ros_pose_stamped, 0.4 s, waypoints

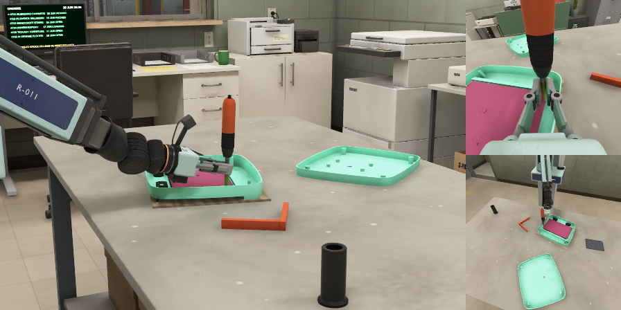R 656 159 78, 96 4 -26, 2 -100 -8, 9. Base. Camera 55 -1239 473, 40 89 -23, 91 -41 -1
pose: {position: {x: 0.6564, y: 0.1587, z: 0.0779}, orientation: {x: -0.795, y: 0.014, z: -0.605, w: 0.037}}
gripper: {position: 0.0090}
base: {forward: 0.0000, left: 0.0000, turn_left: 0.000}

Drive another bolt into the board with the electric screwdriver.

pose: {position: {x: 0.6564, y: 0.1587, z: 0.0768}, orientation: {x: -0.794, y: 0.015, z: -0.607, w: 0.038}}
gripper: {position: 0.0242}
base: {forward: 0.0000, left: -0.0001, turn_left: 0.000}
